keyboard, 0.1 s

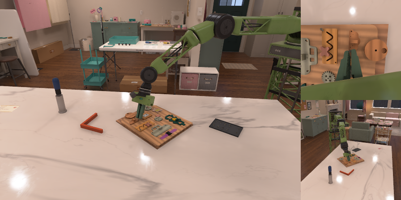R -61 569 886, -21 91 -35, -86 0 51, 6. Base. Camera 593, 0 45 89, 100 0 0

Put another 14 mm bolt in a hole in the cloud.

> f1 x6
